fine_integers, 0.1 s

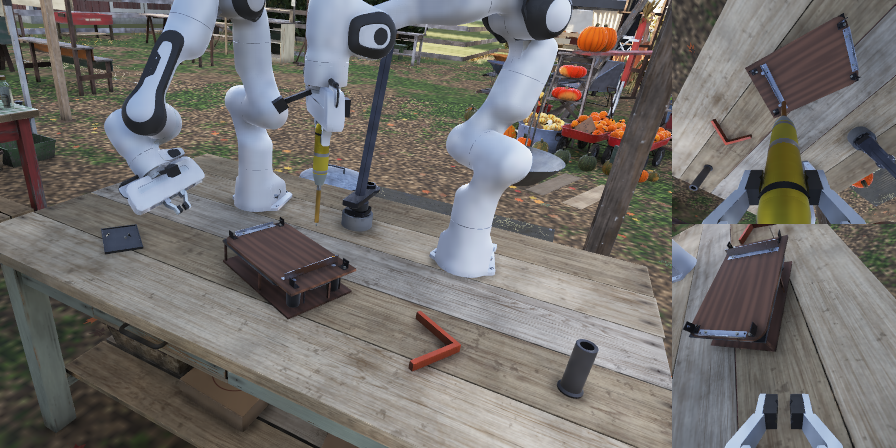R 460 -300 147, 0 74 -68, 94 -23 -25, 10. L 402 63 388, 0 1 -100, -75 -66 -1, 34. Camera 1263 511 648, -82 -38 -43, -45 89 8
46041,-29951,14661,-19579,-13832,-6040,1009,40250,6291,38819,-28535,12893,73,3374

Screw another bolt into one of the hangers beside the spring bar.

46662,-34760,13551,-21452,-13990,-4714,1009,39119,9220,37759,-28512,12865,102,0
